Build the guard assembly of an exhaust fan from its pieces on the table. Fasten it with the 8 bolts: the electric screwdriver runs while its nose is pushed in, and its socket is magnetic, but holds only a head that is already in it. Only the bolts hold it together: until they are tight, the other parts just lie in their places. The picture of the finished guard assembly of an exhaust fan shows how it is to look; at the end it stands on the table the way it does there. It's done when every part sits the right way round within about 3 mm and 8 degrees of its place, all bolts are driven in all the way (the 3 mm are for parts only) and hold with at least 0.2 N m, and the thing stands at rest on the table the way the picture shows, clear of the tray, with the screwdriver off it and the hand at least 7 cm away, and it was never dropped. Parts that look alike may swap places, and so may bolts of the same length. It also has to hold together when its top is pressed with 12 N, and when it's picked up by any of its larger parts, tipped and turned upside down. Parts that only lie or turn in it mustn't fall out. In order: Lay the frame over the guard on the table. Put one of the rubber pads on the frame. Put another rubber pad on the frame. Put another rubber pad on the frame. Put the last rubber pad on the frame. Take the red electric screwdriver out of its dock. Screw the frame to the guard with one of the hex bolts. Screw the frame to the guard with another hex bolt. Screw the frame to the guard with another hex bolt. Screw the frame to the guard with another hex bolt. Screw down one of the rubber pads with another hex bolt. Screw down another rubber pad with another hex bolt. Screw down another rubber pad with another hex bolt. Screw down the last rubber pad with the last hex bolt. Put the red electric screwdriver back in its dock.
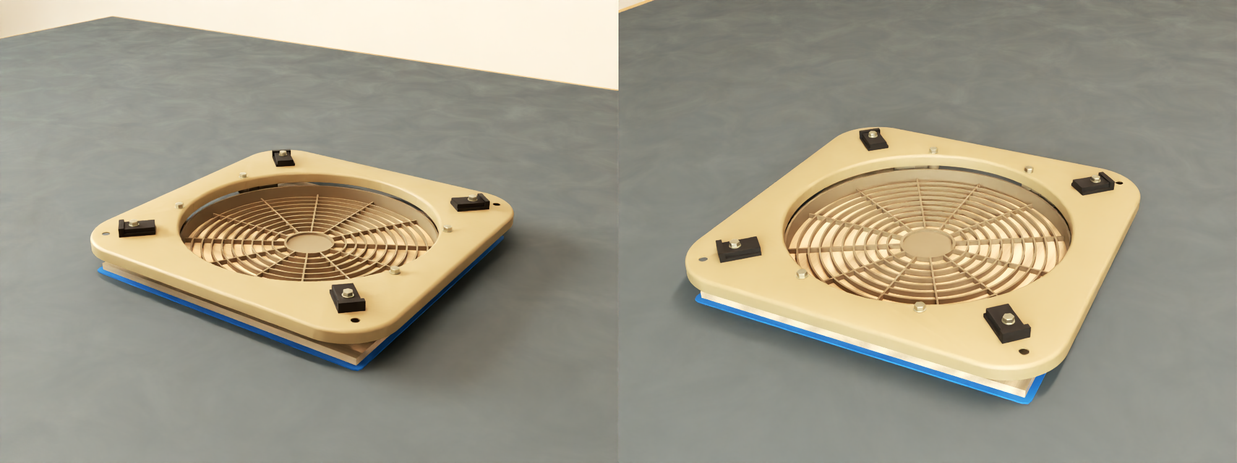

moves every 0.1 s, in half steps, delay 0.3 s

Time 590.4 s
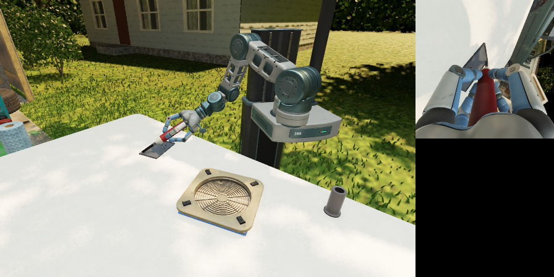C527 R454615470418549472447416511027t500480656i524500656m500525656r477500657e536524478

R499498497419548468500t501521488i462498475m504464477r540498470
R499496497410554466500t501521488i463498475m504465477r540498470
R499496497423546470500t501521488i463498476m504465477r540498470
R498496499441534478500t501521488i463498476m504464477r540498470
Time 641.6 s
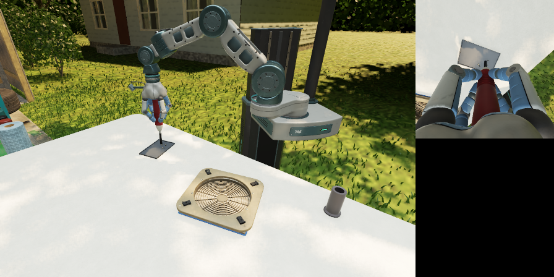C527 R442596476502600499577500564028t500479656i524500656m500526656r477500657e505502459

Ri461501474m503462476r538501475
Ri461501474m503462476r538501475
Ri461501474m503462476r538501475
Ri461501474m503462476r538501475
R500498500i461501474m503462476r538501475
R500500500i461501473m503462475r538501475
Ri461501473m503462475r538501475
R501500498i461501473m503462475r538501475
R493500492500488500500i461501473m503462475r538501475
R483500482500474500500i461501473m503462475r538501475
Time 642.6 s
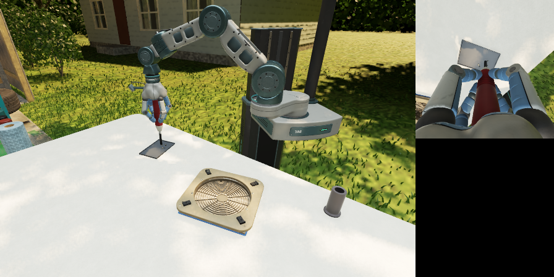C527 R442596476502600499577500564028t500479656i524500656m500526656r477500657e504502459

R475500475500464500500i461501473m503462475r538501475
R474500473500462500500i461501473m503462475r538501475
R476500473500462500500i461501473m503462475r538501475
R476500473500462500500i461501473m503462475r538501475
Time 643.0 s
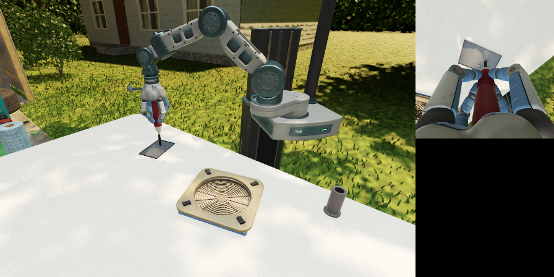C527 R440597474502600499569500573028t500479656i524500656m500526656r477500657e502503458

R474500473499462502500i461501473m503462475r538501475
R474498473499462502500i461501473m503462475r538501475
R474498473500462500500i461501473m503462475r538501475
R474500473500462500500i461501473m503462475r538501475
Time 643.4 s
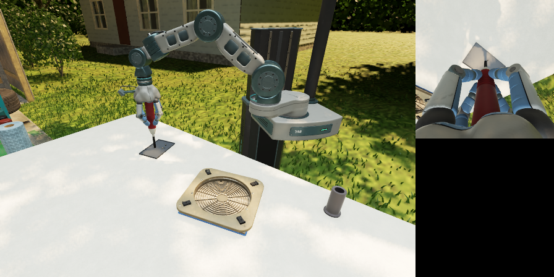C527 R434597468502600500546499589028t500479656i524500656m500526656r477500657e499506456

R474500473500462500500i461501473m503462475r538501475
R475498475499460502500t501523487i461501473m503462475r538501476
R483498482499446502500t501523487i461501473m503462475r538501476
R493500492499428502500t501523487i461501473m503462475r537501476
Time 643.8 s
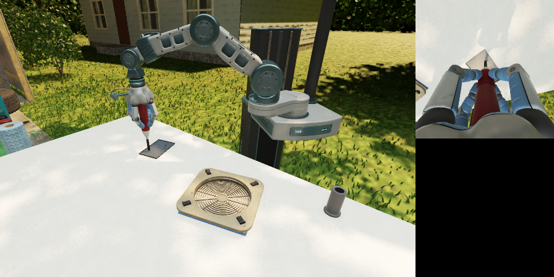C527 R430597463503600500523499597028t500479656i524500656m500526656r477500657e496508454

R501498498500416500500t501523487i461501473m503462475r537501475
R502498501500412500500t501523487i461501473m503462475r537501475
R502498501500412500500t501523487i461501473m503462475r537501475
R502498501500414500500t501523487i461501473m503462475r537501476
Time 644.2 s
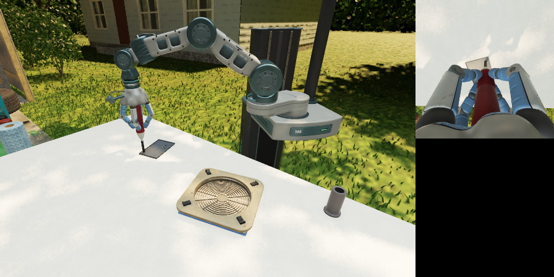C527 R426597459502600501484499599028t500479656i524500656m500526656r477500657e493510453

R498498499500438500500t501523487i461501473m503462475r537501476
R495500497500472500500t501523487i460501473m503462475r537501476
Rt501523487i460501473m503462475r537501476
R498498499t501523487i460501473m503462475r537501476
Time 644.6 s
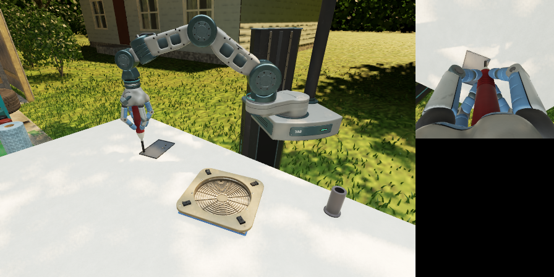C527 R426597459501600502425499566028t500479656i524500656m500526656r477500657e493508454

Rt501523487i461501473m503462475r537501476
Rt501523487i460501473m503462475r537501476
Rt501523487i460501473m503462475r537501476
Rt501523487i460501473m503462475r537501476
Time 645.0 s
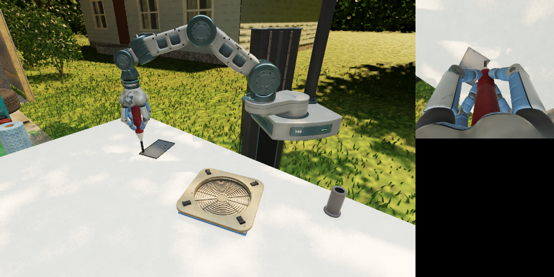C527 R425597459501600502421500561028t500479656i524500656m500526656r477500657e493509454

Rt501523487i460501473m503462475r537501476
Rt501523487i460501473m503462475r537501476
Rt501523487i460501473m503462475r537501476
Rt501523487i460501473m503462475r537501476
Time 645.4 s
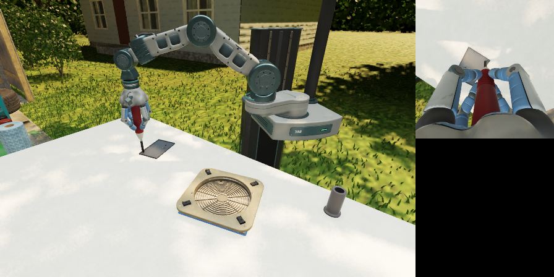C527 R425597459501600502421500561028t500479656i524500656m500526656r477500657e493509454

Rt501522487i460501473m503462475r537501476
Rt501522487i460501473m503462475r537501476
Rt501522487i460501473m503462475r537501476
Rt501522487i460501472m503462475r537501476
Rt501522487i460501472m503462475r537501476
Rt501522487i460501472m503462475r537501476
Rt501522487i460501472m503462475r537501476
R500500500500502500500t501522487i460501472m503462475r537501476
R498498499500530500500t501522487i460501472m503462475r537501476
R498498499499564502500i460501473m503462475r537501476
R498498499499558502500i460501473m503462475r537501476
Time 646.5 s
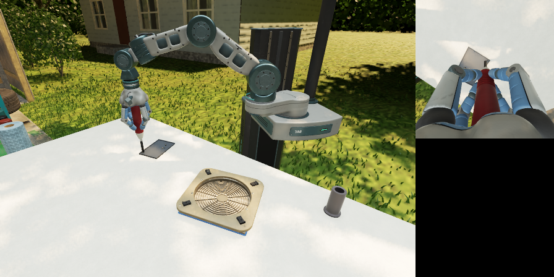C527 R425597459501600502421500561028t500479656i524500656m500526656r477500657e493509454

Rt501522487i460501472m503462475r537501476
Rt501522487i460501472m503462475r537501476
R500498500500500500500t501522487i460501472m503462475r537501476
Rt501522487i460501472m503462475r537501476
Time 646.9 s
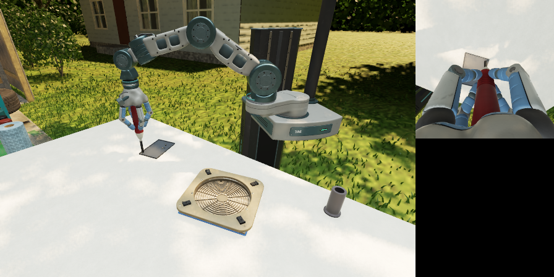C527 R425597459501600502445499584028t500479656i524500656m500526656r477500657e493510454

Rt501522487i460501472m503462474r537501476
Rt501522487i460501472m503462474r537501476
Rt501522487i460501472m503462474r537501476
Rt501522487i460501472m503462474r537501476
Rt501522487i460501472m503462474r537501476
Rt501522487i460501472m503462474r537501476
Rt501522487i460501472m503462474r537501476
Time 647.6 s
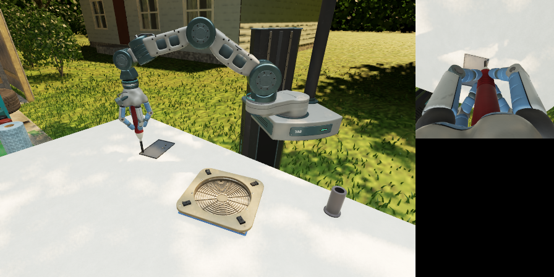C527 R425597459502600501446500584028t500479656i524500656m500526656r477500657e493510454

Rt501522487i460501472m503462474r537501476
Rt501522487i460501472m503462474r537501476
Rt501522487i460501472m503462474r537501476
Rt501522487i460501472m503462474r537501476
Rt501522487i460501472m503462474r537501476
Rt501522487i460501472m503462474r537501476
R508494502499504506500t501522487i460501472m503462474r537501476
R519486503497510514500t501522487i460501472m503462474r537501476
R536482505493518526500t501522487i460501472m503462474r537501476
R552488509490526536500t501522487i460501472m503462474r537501476
R561498512486530540500t501522487i460501472m503462474r537501476
R561506512481532540500t501522487i460501472m504462474r537501476
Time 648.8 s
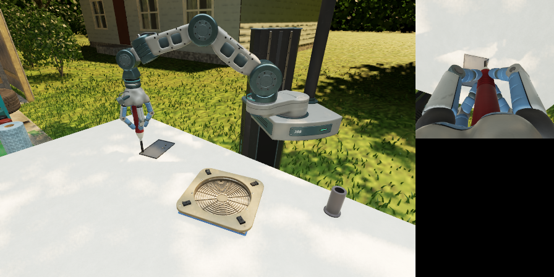C527 R426596459497600501448498586028t500479656i524500656m500526656r477500657e496506453

R558514515478532538500t501522487i460501472m504462474r537501476
R554518517475532534500t501522487i460501472m504462474r537501476
R550522517470532531500i460501472m504462474r537501476
R545526517466532530500t501522488i460501472m504462474r537501476
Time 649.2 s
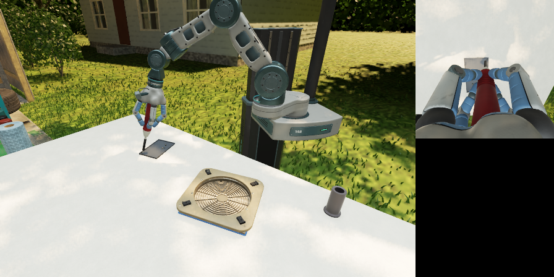C527 R438596462466594493471496596028t500479656i524500656m500526656r477500657e518492453

R540530519463530528500t501522488i460501472m504462474r537501476e508520561
R536532521461528527500t501522488i460501472m504462474r537501476
R535534523457526525500t501522488i460501472m504462475r537501477
R533532522457526522500t501522488i460501472m504462475r537501477
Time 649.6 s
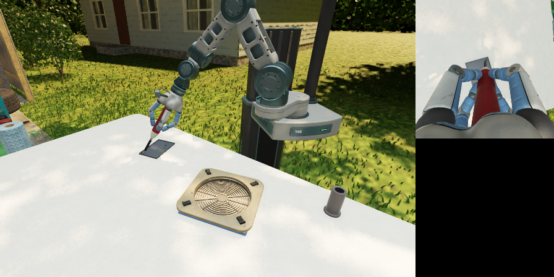C527 R447601465443581484492514599028t500479656i524500656m500526656r477500657e524492462

R530532520459522521500i460501471m504462474r537501476
R524530515463518519500i460501471m504462474r537501476
R518524512469512515500i460501471m504462474r537501476e515580583
R514518508476508510500t501522488i460501472m504462474r537501476
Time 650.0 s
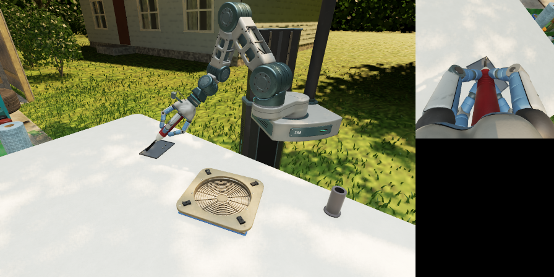C527 R454608469427563475506543590028t500479656i524500656m500526656r477500657e522504485

R510510503486504506500t501522488i460501472m504462474r537501476
Rt501522488i460501472m504462474r537501476
Ri460501471m504462474r537501476
Ri460501471m504461474r537501476
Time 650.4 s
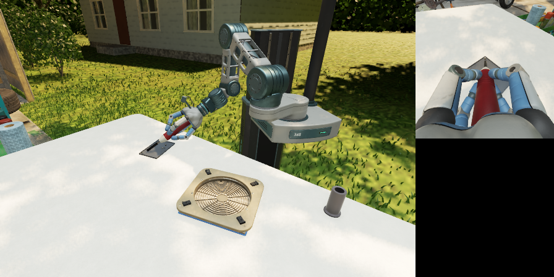C527 R457612471419550470509560579028t500479656i524500656m500526656r477500657e525517498

Rt501522488i460501472m504461474r537501476
Rt501522488i460501472m504461474r537501476
Rt501522488i460501472m504461474r537501476
Rt501522488i460501471m504461474r537501476
Rt501522488i460501471m504461474r537501476
Rt501522488i460501472m504461474r537501476
Rt501522488i460501472m504461474r537501476
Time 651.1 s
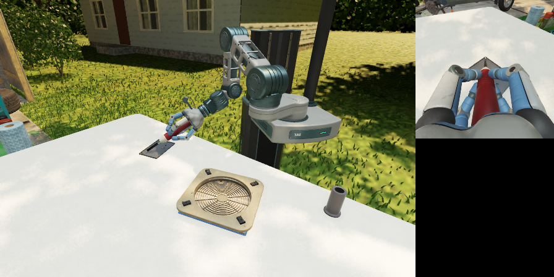C527 R457613471419549470508561578028t500479656i524500656m500526656r477500657e525518498

Rt501522488i460501472m504461474r537501476
Rt501522488i460501471m504461474r537501476
Rt501522488i460501471m504461474r537501476
Rt501522488i460502472m504461474r537501477
Rt501522488i460502472m504461474r537501476
Rt501522488i460502472m504461474r537501477
Rt501522488i460502471m504461474r537501476
R498500499t501522488i460502471m504461474r537501476
R492504498t501522488i460502472m504461474r537501477
R488506496t501522488i460502472m504461474r537501476
R489504494t501522488i460502472m504461474r537501477
R491502495t501522488i460502471m504461474r537501476
R493500496t501522488i460502472m504461474r537501476
R495498497t501522488i460502472m504461474r537501476
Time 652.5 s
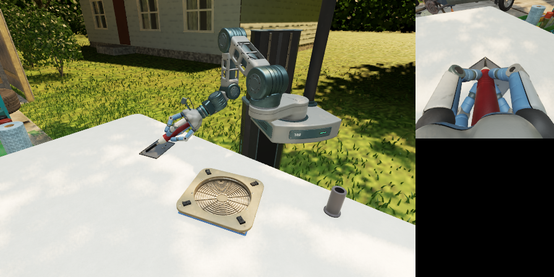C527 R455614470419549470508562578028t500479656i524500656m500526656r477500657e523519498

R495498497t501521488i461502473m504461474r537501476
Rt501521488i460502472m504461474r537501476
Rt501521488i460502472m504461474r537501476
R500498500t501521488i460502472m504461474r537501476
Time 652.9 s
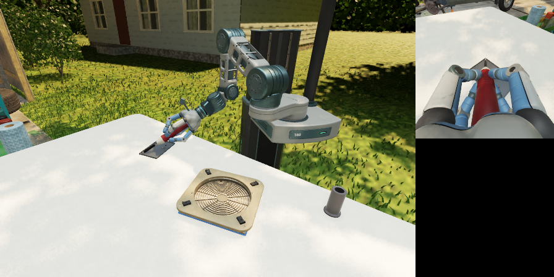C527 R454614469418549470508562578028t500479656i524500656m500526656r477500657e521519497

Rt501521488i460502472m504461474r537501476
Rt501521488i460502472m504461474r537501476
Rt501521488i460502472m504461474r537501476
Rt501521488i460502472m504461473r537502476
